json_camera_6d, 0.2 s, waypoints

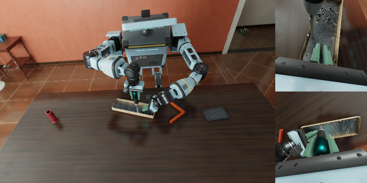R -12 36 992, 8 72 69, -96 -13 25, 34. L 47 122 1105, -63 41 66, 27 -69 68, 10. Base. Camera 887, -8 -72 -69
{"right": {"position": [-0.012, 0.036, 0.992], "rotation": [-0.265, 0.681, -0.683, -0.961, -0.127, 0.246], "gripper": 0.034}, "left": {"position": [0.047, 0.122, 1.105], "rotation": [-0.729, -0.604, -0.322, 0.269, -0.685, 0.677], "gripper": 0.010}, "base": [0.000, 0.000, 0.000]}

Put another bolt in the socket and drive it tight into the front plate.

{"right": {"position": [-0.012, 0.036, 0.991], "rotation": [-0.265, 0.681, -0.683, -0.961, -0.127, 0.246], "gripper": 0.020}, "left": {"position": [0.047, 0.125, 1.107], "rotation": [-0.733, -0.601, -0.319, 0.268, -0.686, 0.676], "gripper": 0.010}, "base": [0.000, 0.000, 0.000]}
